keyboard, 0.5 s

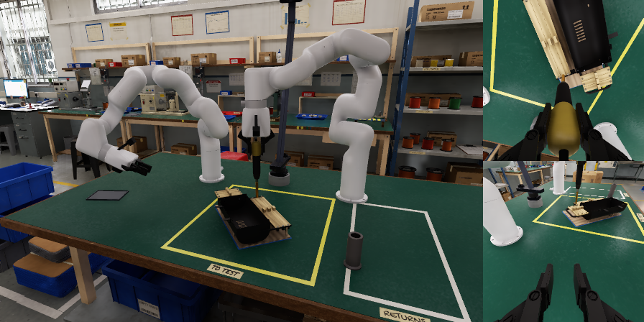R -415 395 1157, 90 42 -7, -8 0 -100, 30. L 49 284 1046, 1 100 -1, -100 1 4, 34. Camera 530, -1 30 95, 100 2 0

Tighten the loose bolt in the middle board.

L> x34
